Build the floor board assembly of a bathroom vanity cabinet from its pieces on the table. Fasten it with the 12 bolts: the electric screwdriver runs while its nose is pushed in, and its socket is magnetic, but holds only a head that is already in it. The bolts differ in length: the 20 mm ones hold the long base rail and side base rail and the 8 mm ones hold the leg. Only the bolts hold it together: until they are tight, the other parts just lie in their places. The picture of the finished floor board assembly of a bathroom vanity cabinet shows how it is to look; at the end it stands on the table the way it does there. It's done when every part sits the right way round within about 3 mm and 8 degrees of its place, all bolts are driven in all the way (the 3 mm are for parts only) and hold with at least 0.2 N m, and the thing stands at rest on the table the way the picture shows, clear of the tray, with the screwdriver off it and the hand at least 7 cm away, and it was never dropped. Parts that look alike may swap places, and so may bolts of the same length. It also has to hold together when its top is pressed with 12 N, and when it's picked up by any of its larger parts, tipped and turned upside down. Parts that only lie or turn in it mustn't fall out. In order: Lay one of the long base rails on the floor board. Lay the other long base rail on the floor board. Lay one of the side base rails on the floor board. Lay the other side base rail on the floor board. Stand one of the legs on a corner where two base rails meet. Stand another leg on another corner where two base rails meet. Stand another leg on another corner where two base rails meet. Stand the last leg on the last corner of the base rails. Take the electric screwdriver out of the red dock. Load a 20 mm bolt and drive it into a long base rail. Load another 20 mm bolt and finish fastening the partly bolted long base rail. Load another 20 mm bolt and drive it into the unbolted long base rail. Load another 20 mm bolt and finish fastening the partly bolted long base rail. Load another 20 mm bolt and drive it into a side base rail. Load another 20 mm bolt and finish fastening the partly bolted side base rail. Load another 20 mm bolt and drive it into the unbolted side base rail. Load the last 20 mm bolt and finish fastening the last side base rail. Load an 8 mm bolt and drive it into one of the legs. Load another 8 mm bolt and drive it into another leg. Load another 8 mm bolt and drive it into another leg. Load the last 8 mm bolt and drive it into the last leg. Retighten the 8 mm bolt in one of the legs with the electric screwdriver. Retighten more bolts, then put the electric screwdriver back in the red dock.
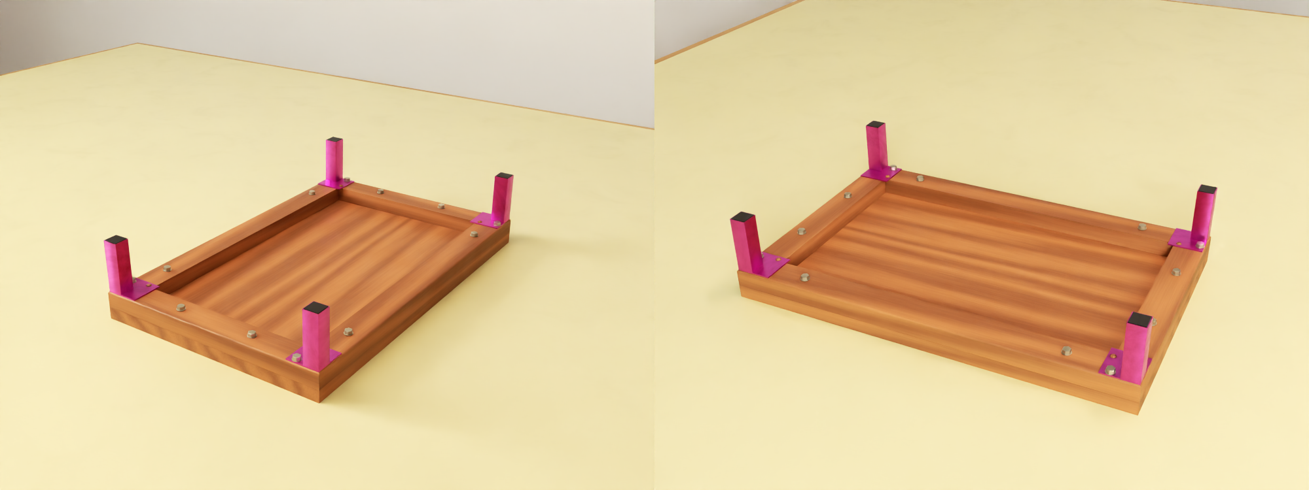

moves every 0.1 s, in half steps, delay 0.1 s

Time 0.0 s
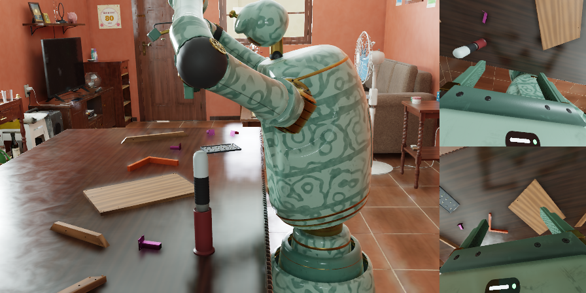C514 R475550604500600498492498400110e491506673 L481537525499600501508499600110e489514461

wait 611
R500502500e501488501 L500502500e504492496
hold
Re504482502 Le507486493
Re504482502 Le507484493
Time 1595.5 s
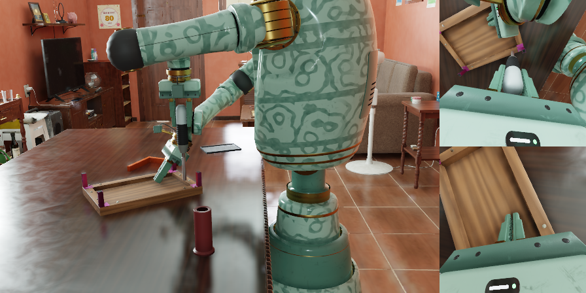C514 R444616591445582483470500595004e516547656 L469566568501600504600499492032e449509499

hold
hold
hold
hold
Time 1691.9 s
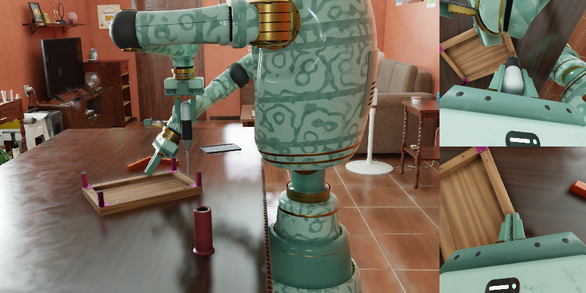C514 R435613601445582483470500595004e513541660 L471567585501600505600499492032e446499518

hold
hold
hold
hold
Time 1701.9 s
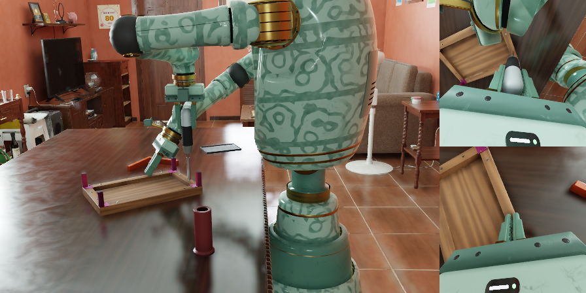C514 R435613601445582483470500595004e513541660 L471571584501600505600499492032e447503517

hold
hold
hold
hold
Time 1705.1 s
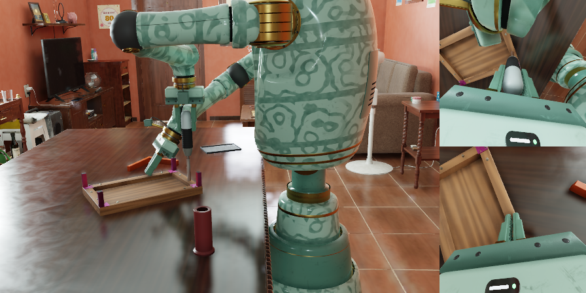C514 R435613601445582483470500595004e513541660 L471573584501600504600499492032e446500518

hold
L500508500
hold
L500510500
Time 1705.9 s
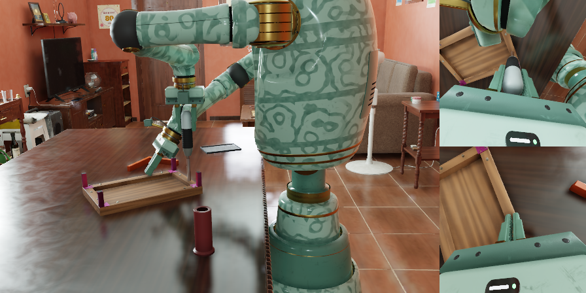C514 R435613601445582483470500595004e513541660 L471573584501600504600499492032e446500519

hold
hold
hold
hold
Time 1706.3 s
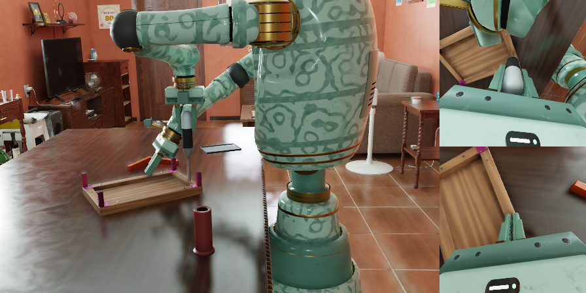C514 R435613601445582483470500595004e513541660 L471573584501600504600499492032e446500519

hold
hold
hold
hold
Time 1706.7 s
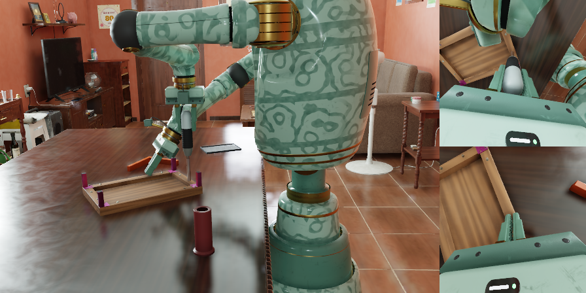C514 R435613601445582483470500595004e513541660 L471573584501600504600499492032e446500519

hold
hold
hold
hold
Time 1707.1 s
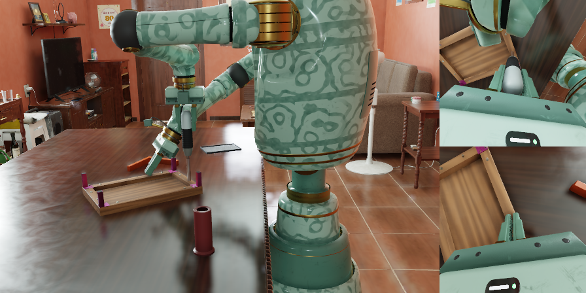C514 R435613601445582483470500595004e513541660 L471573584501600504600499492032e446500519

hold
hold
hold
hold
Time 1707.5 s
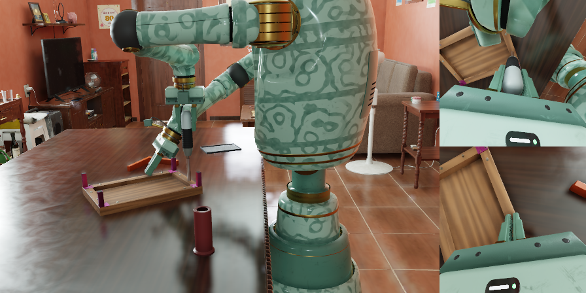C514 R435613601445582483470500595004e513541660 L471573584501600504600499492032e446500519

hold
L500506500
L499490499
L499468499
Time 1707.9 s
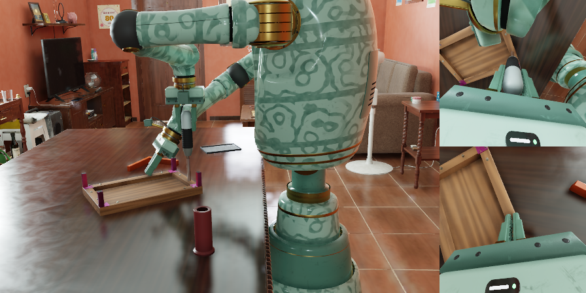C514 R435613601445582483470500595004e513541660 L471573584501600504600499492032e446500519

R500500500 L500454497
R500496500 L500442497
R500484500 L502440496
R501472499 L503440492
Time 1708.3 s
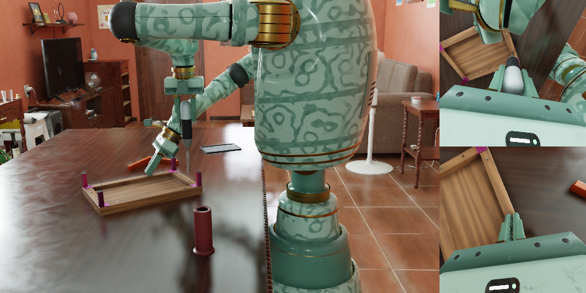C514 R435613601446582483470500595004e513541660 L471564584501600505600499492032e446493517

R503462500 L506444486
R504458504497504497500 L505448482
R509462513489514494500 L505456482
R519470521481522491504 L504464483
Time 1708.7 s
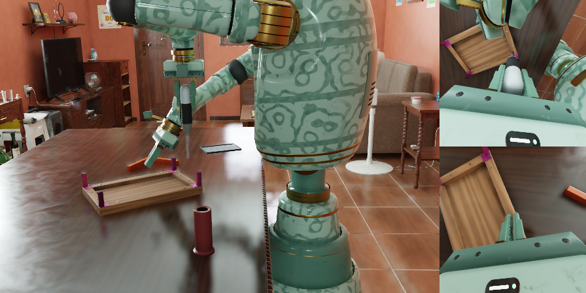C514 R436605601446582483471501596004e513537663 L471552581501600505600499492032e447484514

R528478531474532486500 L502474487
R534486537470540482500 L502484493
R534490540467544479500 L502492496
R531490542467546479503
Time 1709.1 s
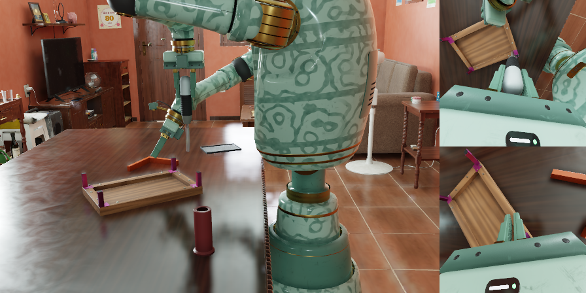C514 R441600608450584480495521598006e519537671 L472547578501600505600499492032e448480510

R533490543468548477500
R536488540471546477500
R536488543474546478500
R536490543476548476504 L500496500
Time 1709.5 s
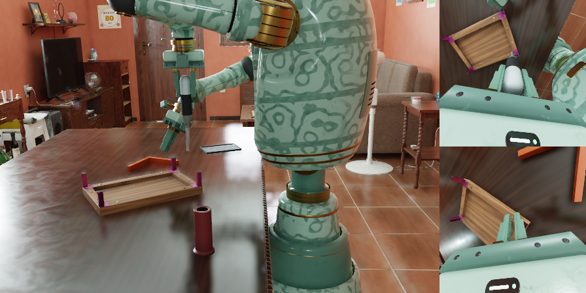C514 R448597617456587476534541585008e527536679 L472546578501600505600499492032e448480510

R535492541476550476500
R536490543477550475500
R535488541478550476500
R533490543481552477504
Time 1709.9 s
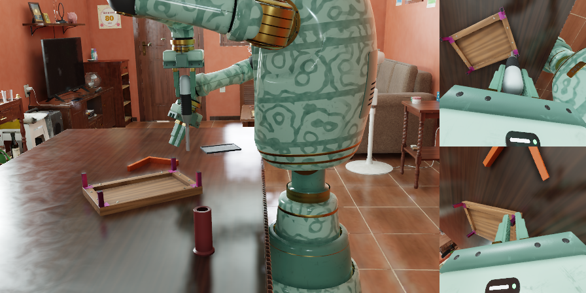C514 R456595627463589475569545557012e534535685 L471546578501600505600499492032e448480510

R533490543483554478500
R535488541483552478500
R536488545485554478500
R536488545487554480503
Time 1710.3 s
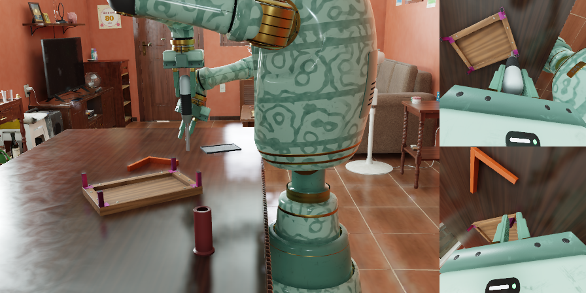C514 R464593636468592476591537518016e541532690 L471546578501600505600499492032e448480510

R536490545488556481500
R536490545488556481500
R536488545489556483500
R533488545491556484504
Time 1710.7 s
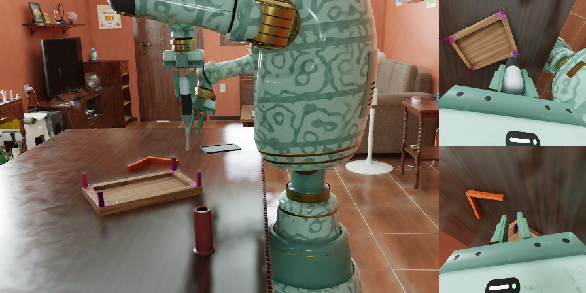C514 R472590647472594480594522475019e548527695 L471546578501600505600499492032e448480510

R533488545492558485500
R532488544492558488500
R532488544493558490500
R535488544495558491503
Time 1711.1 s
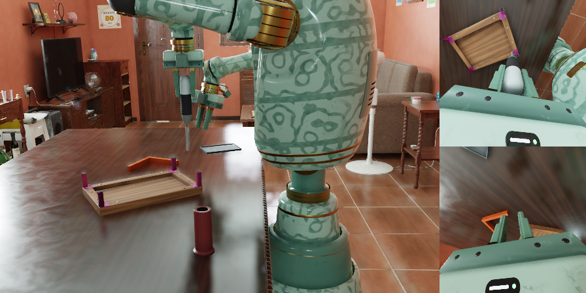C514 R479588657475596485576510436023e556523698 L471546578501600505600499492032e448480510

R535488544493560493500
R533490545493560495500
R533490545494560497500
R532488544494558497503
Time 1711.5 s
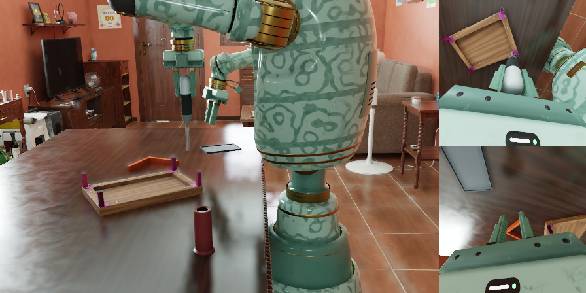C514 R486585667475597492540503409026e564518701 L471546578501600505600499492032e448480510

R531488542494556500500
R529490538496550501500
R523492531496538501500
R515494519496524501500
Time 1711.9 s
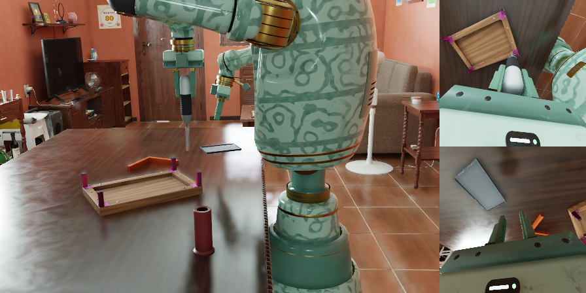C514 R493583676474597500499500400029e572514702 L472546578501600505600499492032e448480510

R507496507499512501500
hold
hold
hold
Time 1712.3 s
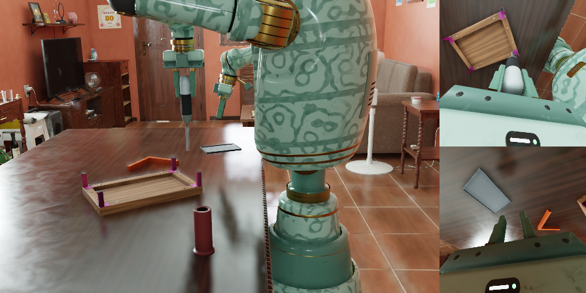C514 R495582679473596501488498401029e575512702 L472546578501600505600499492032e448480510

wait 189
L499498496500502500500
L495498488500506500500
L488498478500514500500
L480498464500522500500
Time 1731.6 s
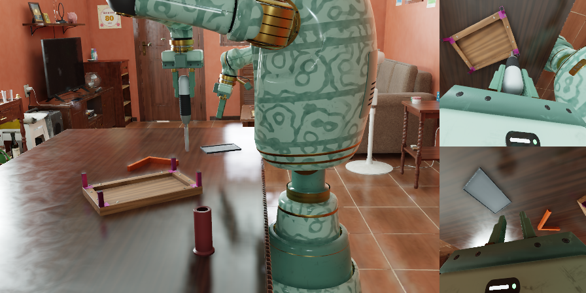C514 R495582679473596501488498401029e575512702 L470546577502600505599499489032e448480509

L473498449500530500500
L466498436500538500500
L461500430500542500500
L456500429499544501500
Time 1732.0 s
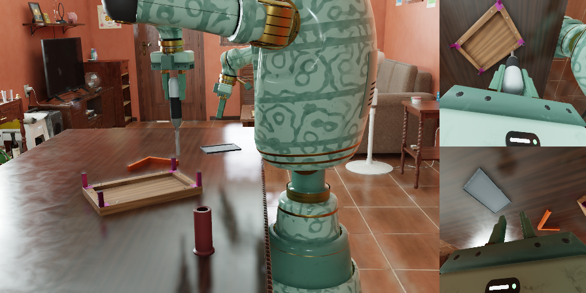C514 R495582679473596501488498401029e575512702 L464547565503600504593499464032e449485496

L459498434499542501500
L464498443499536501500
R501498501 L474498456500528500500
L483496470500518500500
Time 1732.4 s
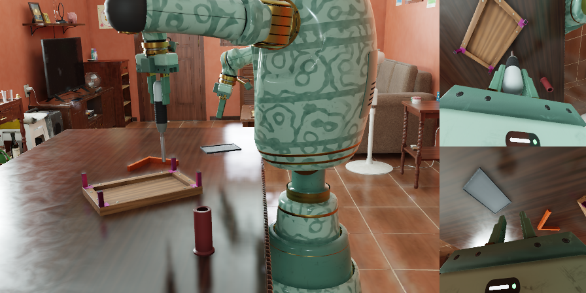C514 R495582679473596501488498401029e575512702 L455547552504600503579499439032e454490480

L491496484499510501500
L497496494
hold
hold
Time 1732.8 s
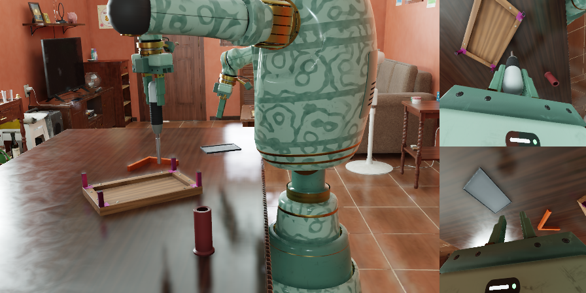C514 R495582679473596501488498401029e575512702 L453547549504600502575499434032e456491476

R501500499 L500498500
hold
B500500507
B500501518
B500501530
B500501542
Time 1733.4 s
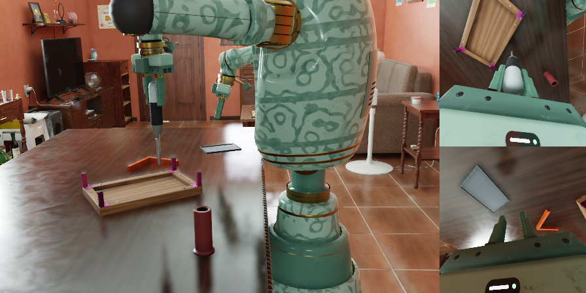C514 R493583677473596500490498400029e572512702 L453547546504600502577499436032e458491473

B500502553
B500502562
B500502569
B500502573
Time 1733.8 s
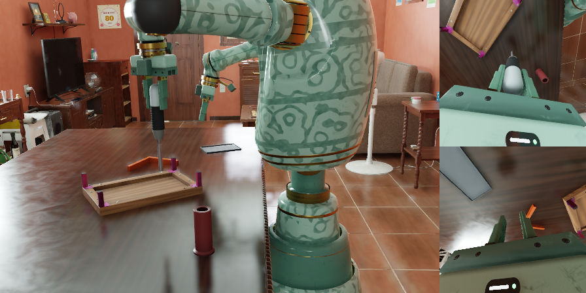C514 R476582665473596496506498400029e550512702 L457547529503600503585499448032e473491458

B500503575
B500503576
B500502572
B499502568
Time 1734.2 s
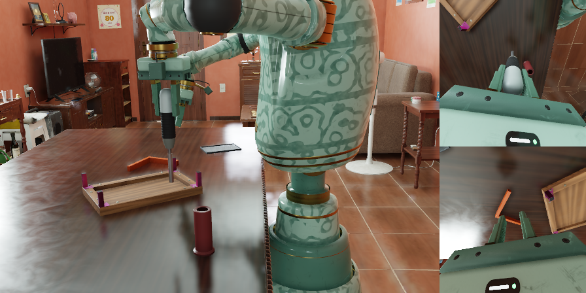C514 R455582642475596491528498404029e519512695 L467547506503600504595499469032e498491441

B499502562
B500502553
B500501542
B500501531
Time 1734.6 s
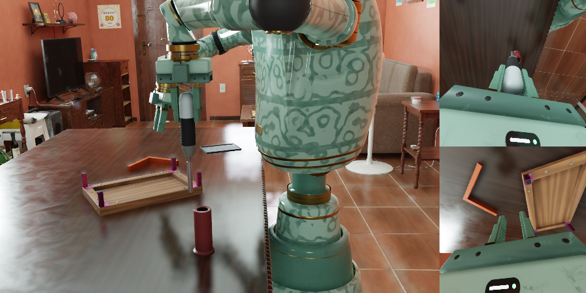C514 R442582621477596486545498411029e495512685 L480547489502600504599499487032e523491431

B500501517
R501498501500500500500
hold
hold
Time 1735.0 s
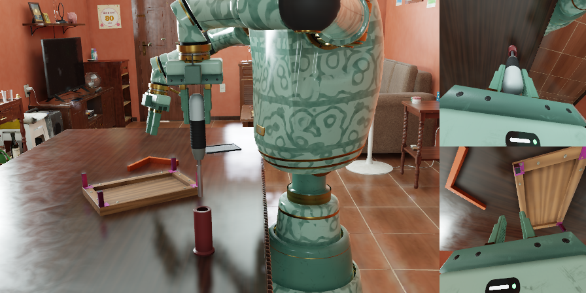C514 R439582613478596485551498414029e488512680 L484547484502600504600499493032e531491428

hold
hold
hold
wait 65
R502496509
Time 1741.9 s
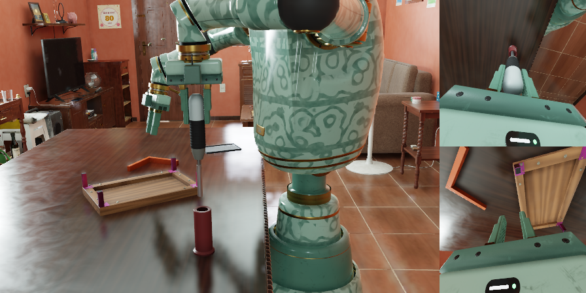C514 R439582613478596485551498414029e488512680 L484547484502600504600499493032e531491428

R505492520
R505484538
R504476558
R507474567
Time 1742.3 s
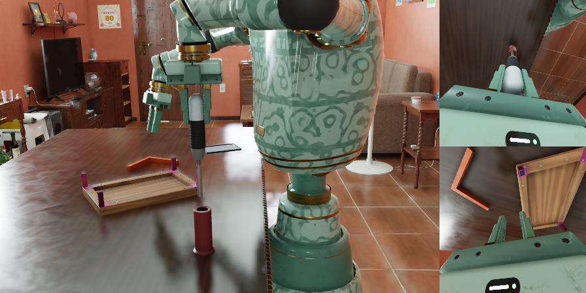C514 R440581618478596485550498414029e491509683 L484547484502600504600499493032e531491428

R507476564
R505480553
R503486536
R501494518
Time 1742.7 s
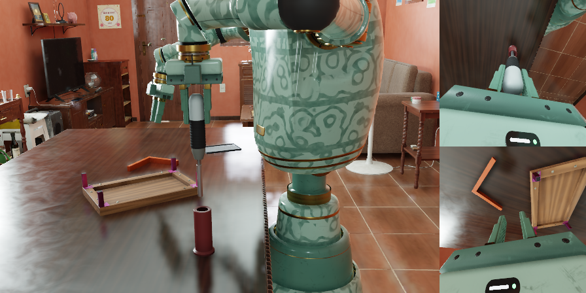C514 R441575631478596485551498414029e501501688 L484547484502600504600499493032e531491428

R500498506
hold
hold
hold
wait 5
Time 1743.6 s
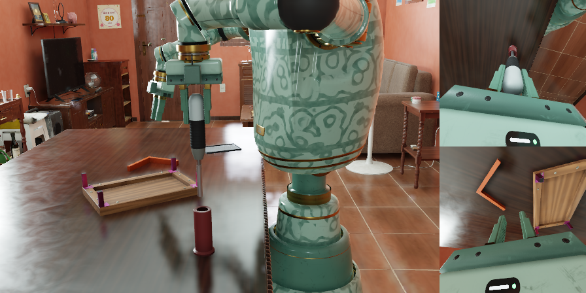C514 R441575633478596485551498414029e502500689 L484547484502600504600499493032e531491428

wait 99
L501498499
L502504493
L503514486
L505530482
L506546483
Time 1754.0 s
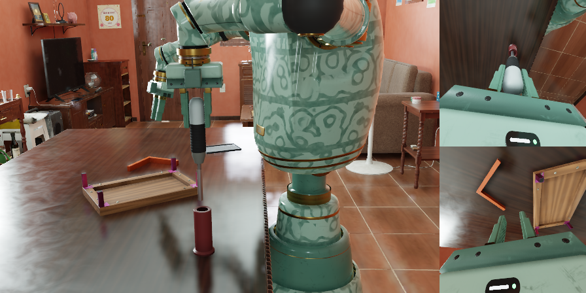C514 R441575633478596485551498414029e502500689 L484549482502600504600499493032e532492428

L505558490501500501500
L503566497
L504568502
L504566504
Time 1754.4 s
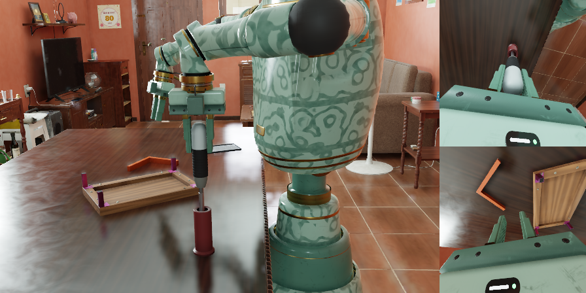C514 R441575633478596485551498414029e502500689 L485563480501600505600499493032e534499427

L501554501
L501542499
L501526499
L503516500
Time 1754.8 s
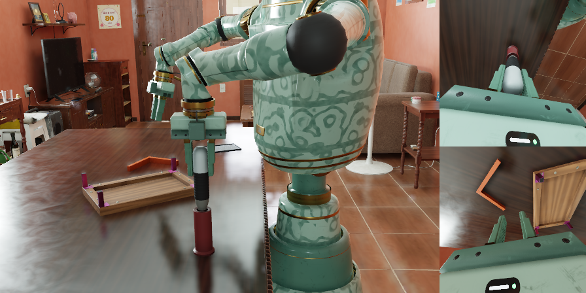C514 R441575633478596485551498414029e502500689 L485575480501600505600499493032e534506427

L500508500
L500504500
hold
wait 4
L500504500500500500526
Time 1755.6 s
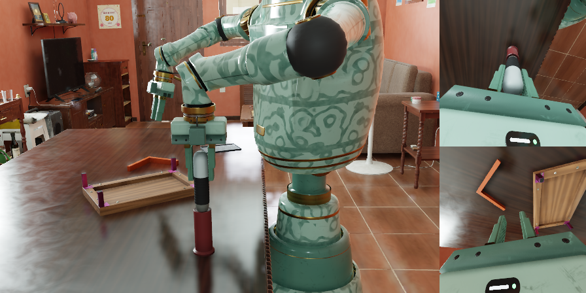C514 R441575633478596485551498414029e502500689 L485577480501600505600499493032e534507427

hold
hold
hold
L503492500
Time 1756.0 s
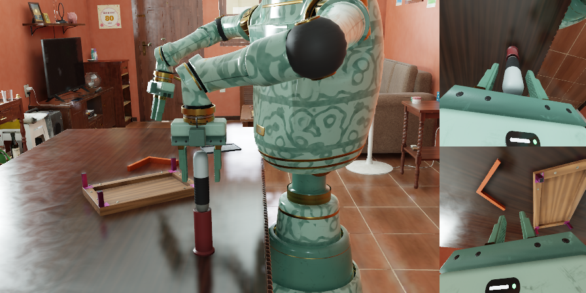C514 R441575633478596485551498414029e502500689 L485577480501600505600499493058e534508427

L501480499
L501462499
L500438500
L500422500
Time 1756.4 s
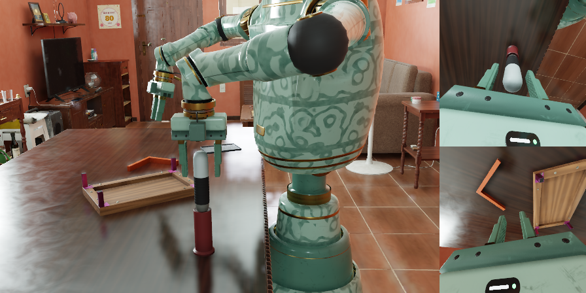C514 R441575633478596485551498414029e502500689 L485573480501600505600500493058e534505427

L500418500
L499428501
L500450500500500497500
L500472500
